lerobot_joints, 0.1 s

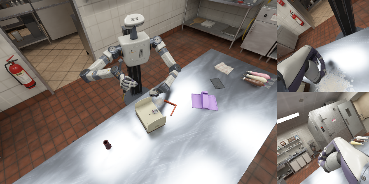R joints 73 59 -58 118 13 -45 133, 641 -180 446, 67 72 -18, 73 -58 37, 0, tips 15 31 122, 20 38 121, 4 34 118, -10 38 74, -22 37 73. L joints 52 19 -57 82 90 -99 -86, 464 37 26, 0 0 -100, 78 63 -1, 0, tips 17 -38 106, 19 -51 108, 7 -43 70, -10 -41 62, -22 -39 57. Torso joints 629. Base. Camera 1245 -323 1075, -64 17 -75, 32 94 -7
{"right_j1.pos": 72.9, "right_j2.pos": 58.7, "right_j3.pos": -58.1, "right_j4.pos": 118.1, "right_j5.pos": 13.4, "right_j6.pos": -45.2, "right_j7.pos": 133.5, "right_grip.pos": 0, "right_thumb_x.pos": 14.9, "right_thumb_y.pos": 30.5, "right_thumb_z.pos": 122.5, "right_index_x.pos": 20.4, "right_index_y.pos": 38.0, "right_index_z.pos": 120.6, "right_middle_x.pos": 4.4, "right_middle_y.pos": 33.7, "right_middle_z.pos": 117.9, "right_ring_x.pos": -10.0, "right_ring_y.pos": 38.3, "right_ring_z.pos": 74.4, "right_little_x.pos": -21.8, "right_little_y.pos": 37.4, "right_little_z.pos": 73.0, "left_j1.pos": 52.1, "left_j2.pos": 19.2, "left_j3.pos": -57.4, "left_j4.pos": 82.1, "left_j5.pos": 89.6, "left_j6.pos": -99.0, "left_j7.pos": -85.7, "left_grip.pos": 0, "left_thumb_x.pos": 17.4, "left_thumb_y.pos": -38.4, "left_thumb_z.pos": 106.2, "left_index_x.pos": 19.1, "left_index_y.pos": -51.4, "left_index_z.pos": 107.9, "left_middle_x.pos": 6.8, "left_middle_y.pos": -43.4, "left_middle_z.pos": 70.1, "left_ring_x.pos": -9.6, "left_ring_y.pos": -41.0, "left_ring_z.pos": 62.4, "left_little_x.pos": -21.7, "left_little_y.pos": -39.5, "left_little_z.pos": 56.8, "t1.pos": 629.0, "forward.pos": 0.0, "left.pos": 0.0, "turn_left.pos": 0.0}

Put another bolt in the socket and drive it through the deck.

{"right_j1.pos": 73.2, "right_j2.pos": 58.6, "right_j3.pos": -58.3, "right_j4.pos": 118.0, "right_j5.pos": 14.4, "right_j6.pos": -45.0, "right_j7.pos": 133.0, "right_grip.pos": 0, "right_thumb_x.pos": 17.2, "right_thumb_y.pos": 46.6, "right_thumb_z.pos": 117.5, "right_index_x.pos": 15.7, "right_index_y.pos": 26.0, "right_index_z.pos": 112.3, "right_middle_x.pos": 4.4, "right_middle_y.pos": 33.0, "right_middle_z.pos": 117.5, "right_ring_x.pos": -10.1, "right_ring_y.pos": 39.9, "right_ring_z.pos": 65.7, "right_little_x.pos": -21.5, "right_little_y.pos": 39.5, "right_little_z.pos": 59.3, "left_j1.pos": 52.0, "left_j2.pos": 19.8, "left_j3.pos": -57.1, "left_j4.pos": 83.0, "left_j5.pos": 89.2, "left_j6.pos": -98.3, "left_j7.pos": -85.5, "left_grip.pos": 0, "left_thumb_x.pos": 17.5, "left_thumb_y.pos": -38.8, "left_thumb_z.pos": 105.7, "left_index_x.pos": 19.2, "left_index_y.pos": -50.1, "left_index_z.pos": 107.1, "left_middle_x.pos": 6.8, "left_middle_y.pos": -43.4, "left_middle_z.pos": 69.9, "left_ring_x.pos": -9.6, "left_ring_y.pos": -41.1, "left_ring_z.pos": 62.2, "left_little_x.pos": -21.5, "left_little_y.pos": -39.5, "left_little_z.pos": 56.7, "t1.pos": 629.1, "forward.pos": 0.0, "left.pos": 0.0, "turn_left.pos": 0.0}
